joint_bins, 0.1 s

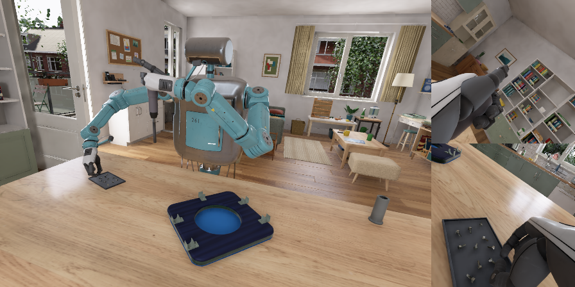R joints 6 78 -26 96 111 -30 -32, 421 -409 16, -7 25 -97, 93 37 3, 1, tips 18 34 105, 19 54 106, 7 45 63. L joints 67 12 -38 100 93 -44 66, 469 -102 480, -50 -86 9, -87 50 -3, 0, tips 66 -95 79, 22 -34 71, 5 -30 66. Torso joints 269. Base. Camera 1108 356 497, -91 -27 -30, -31 95 7

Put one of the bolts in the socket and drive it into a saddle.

128 127 127 128 126 129 128 3 128 128 128 128 128 128 128 128 128 128 128 128 128 128 128 128 0 128 128 128 128 128 128 128 128 128 128 128 128 128
